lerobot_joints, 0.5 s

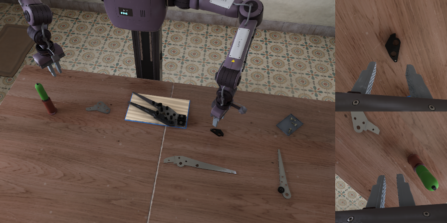R joints 135 58 -131 116 -79 20 86, 428 -289 256, 0 0 -100, 82 -57 0, 18. L joints 105 69 -126 89 -68 6 -10, 457 447 94, 0 0 -100, 87 -49 0, 48. Torso joints 724. Base. Camera 1206 315 1170, -57 -8 -81, -15 99 1
{"right_j1.pos": 135.3, "right_j2.pos": 57.8, "right_j3.pos": -130.7, "right_j4.pos": 115.7, "right_j5.pos": -79.4, "right_j6.pos": 19.7, "right_j7.pos": 86.5, "right_grip.pos": 16, "left_j1.pos": 105.2, "left_j2.pos": 68.9, "left_j3.pos": -126.3, "left_j4.pos": 89.1, "left_j5.pos": -68.0, "left_j6.pos": 5.9, "left_j7.pos": -9.8, "left_grip.pos": 43, "t1.pos": 723.5, "forward.pos": 0.0, "left.pos": 0.0, "turn_left.pos": 0.0}

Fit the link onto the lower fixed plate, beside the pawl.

{"right_j1.pos": 135.5, "right_j2.pos": 57.8, "right_j3.pos": -130.6, "right_j4.pos": 115.8, "right_j5.pos": -79.7, "right_j6.pos": 19.9, "right_j7.pos": 86.4, "right_grip.pos": 16, "left_j1.pos": 100.6, "left_j2.pos": 67.5, "left_j3.pos": -126.4, "left_j4.pos": 83.5, "left_j5.pos": -63.6, "left_j6.pos": 7.0, "left_j7.pos": -14.5, "left_grip.pos": 43, "t1.pos": 722.0, "forward.pos": 0.0, "left.pos": 0.0, "turn_left.pos": 0.0}
